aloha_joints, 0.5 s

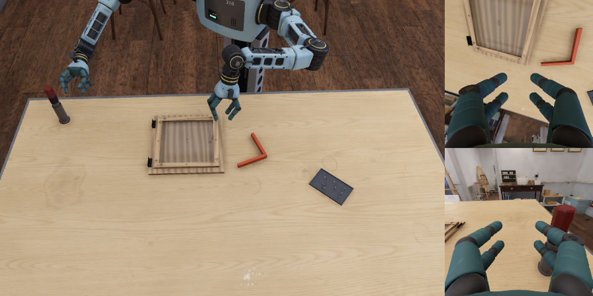R joints 86 58 -125 60 -130 -39 -43, 682 -395 926, 86 49 -16, 49 -87 0, 51, tips 19 -34 131, 19 34 131, -19 34 131, -19 -34 131. L joints 95 56 -82 101 83 -88 0, 544 251 1020, 31 0 -95, -67 71 -22, 36, tips 19 26 131, 19 -26 131, -19 -26 131, -19 27 131. Torso joints 661. Base. Camera 1279 692 1995, -50 -30 -81, -52 85 1
[1.664, 0.983, -1.438, 1.771, 1.442, -1.539, -0.008, 0.32, 0.019, 0.026, 0.131, 0.019, -0.026, 0.131, -0.019, -0.026, 0.131, -0.019, 0.027, 0.131, 1.510, 1.012, -2.185, 1.041, -2.267, -0.688, -0.754, 0.46, 0.019, -0.034, 0.131, 0.019, 0.034, 0.131, -0.019, 0.034, 0.131, -0.019, -0.034, 0.131, 0.661, 0.000, 0.000, 0.000]

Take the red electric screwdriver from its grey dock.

[1.662, 0.993, -1.437, 1.774, 1.444, -1.535, -0.014, 0.32, 0.019, 0.026, 0.131, 0.019, -0.026, 0.131, -0.019, -0.026, 0.131, -0.019, 0.027, 0.131, 1.517, 1.018, -2.183, 1.058, -2.267, -0.675, -0.763, 0.46, 0.019, -0.034, 0.131, 0.019, 0.034, 0.131, -0.019, 0.034, 0.131, -0.019, -0.034, 0.131, 0.661, 0.022, -0.069, -0.066]
